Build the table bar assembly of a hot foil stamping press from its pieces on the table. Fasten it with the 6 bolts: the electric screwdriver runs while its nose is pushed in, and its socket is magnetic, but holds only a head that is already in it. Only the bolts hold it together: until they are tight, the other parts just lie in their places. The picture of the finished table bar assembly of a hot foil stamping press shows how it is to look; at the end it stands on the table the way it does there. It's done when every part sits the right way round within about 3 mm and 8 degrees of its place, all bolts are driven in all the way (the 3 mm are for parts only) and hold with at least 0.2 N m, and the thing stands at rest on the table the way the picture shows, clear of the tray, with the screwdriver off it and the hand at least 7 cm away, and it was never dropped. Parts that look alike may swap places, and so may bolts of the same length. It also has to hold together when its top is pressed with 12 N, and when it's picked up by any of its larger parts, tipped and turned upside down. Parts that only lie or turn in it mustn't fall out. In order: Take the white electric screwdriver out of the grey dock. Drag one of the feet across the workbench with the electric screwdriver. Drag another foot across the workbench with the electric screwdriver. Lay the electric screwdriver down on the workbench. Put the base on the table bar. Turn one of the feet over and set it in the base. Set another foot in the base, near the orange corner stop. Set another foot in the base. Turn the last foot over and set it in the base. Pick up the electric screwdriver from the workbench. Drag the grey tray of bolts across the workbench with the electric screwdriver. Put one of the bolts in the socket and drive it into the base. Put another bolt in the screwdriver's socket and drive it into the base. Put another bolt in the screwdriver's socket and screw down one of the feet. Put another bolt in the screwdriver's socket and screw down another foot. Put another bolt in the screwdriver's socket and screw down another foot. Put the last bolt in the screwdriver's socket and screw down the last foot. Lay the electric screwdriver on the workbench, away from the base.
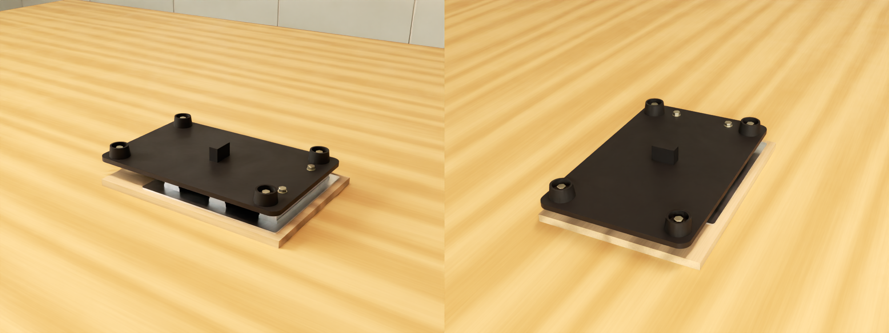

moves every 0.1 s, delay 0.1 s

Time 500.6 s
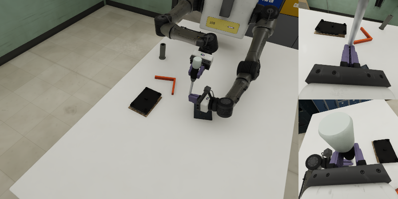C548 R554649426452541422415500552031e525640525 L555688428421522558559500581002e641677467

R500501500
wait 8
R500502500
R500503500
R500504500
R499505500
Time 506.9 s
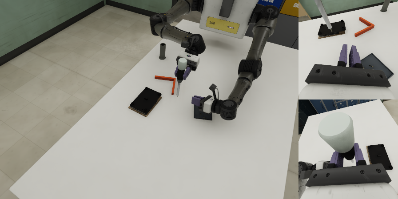C548 R533651424452542423415500552031e516644532 L561690425428534560569535563010e642674464

R457512496 L510504501473511497500
R456512496 L510504501474512496500
R456513496 L510505501474513496500
R455513495 L511504501475514496500
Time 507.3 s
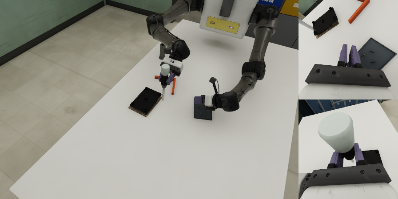C548 R512658422452542423415500552031e512646536 L566693426441564550581552528010e648675463

R457512496e494502506 L511504501476515495500
R460511497 L511504500476516494500e512496494
R467510498 L511503500477517494500
R478513498 L511502499478518493500
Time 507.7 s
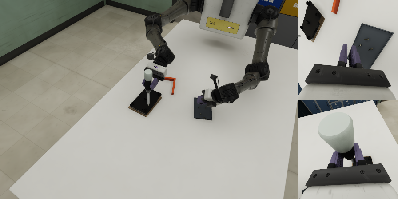C548 R497663421452542423415500552031e510647538 L570694426455581537586550494010e653674461

R489515498 L511503500479519492500
R497511499 L512502500480520491500
R500505499 L511503500481520490500
L509503499482521490500
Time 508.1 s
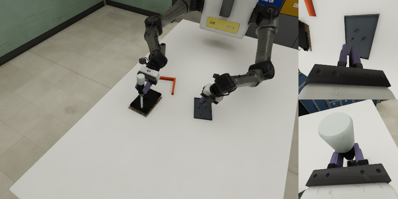C548 R492668420452542422415500552031e511649538 L575695426474595520584532455010e655671459

L506506498484521490500
R500500500 L504510498486521489500
L502514499489517490500
L500520500493511493500
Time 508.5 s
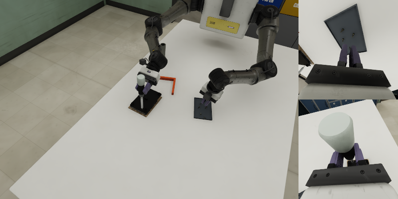C548 R492669420452542423415500552031e511650538 L577699426493600502568507427010e654669458

L499522500496505497500
L500517499
L500509499
hold
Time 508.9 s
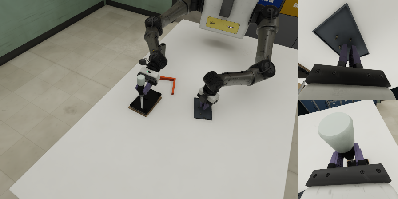C548 R492669420452542423415500552031e511650538 L577706426497600497563500422010e654672459

hold
hold
hold
hold
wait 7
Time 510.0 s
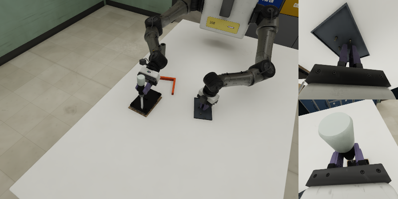C548 R492669420452542423415500552031e511650538 L577707426497600497563500422010e654672459

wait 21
R500501501
R500503501
R499504501
R499502500
R500501500
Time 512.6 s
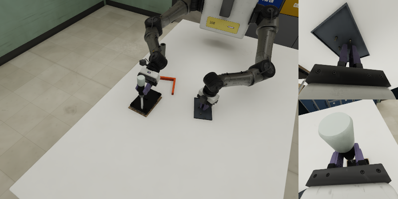C548 R492670420453542423415500552031e511651538 L577707426497600497563500422010e654672459

hold
R500500500
hold
hold
hold
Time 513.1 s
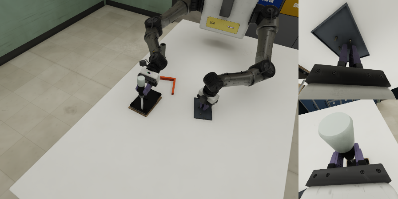C548 R492671420452542423415500552031e511651538 L577707426497600497563500422010e654672459

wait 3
R500500500
R500502500
R500503500
R500503500
R500502500
